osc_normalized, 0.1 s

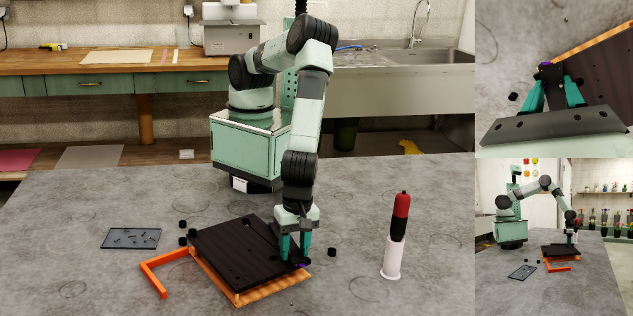R 349 371 66, -1 -1 -100, 81 -59 0, 40. Camera 1141 840 712, -71 -58 -40, -63 78 0

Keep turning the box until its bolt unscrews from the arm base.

[-0.006, -0.001, 0.000, 0.000, 0.000, 0.056, 0.97]
